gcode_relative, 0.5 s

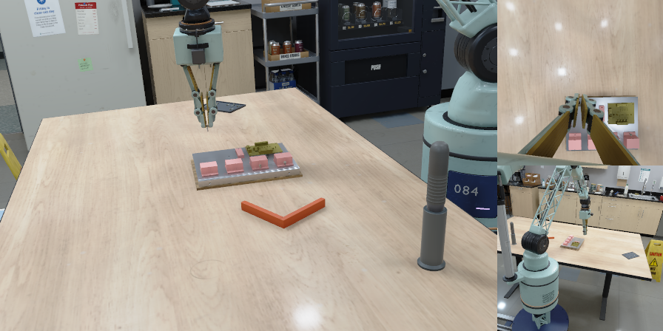R 270 -677 119, -8 -4 -100, -45 89 0, 6. Base. Camera 1488 57 550, -83 -42 -38, -43 90 -6

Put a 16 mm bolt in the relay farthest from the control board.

G91 G1 X85.3 Y42.8 Z-17.4 A6.1 B-11.7 C6.7 S0.0
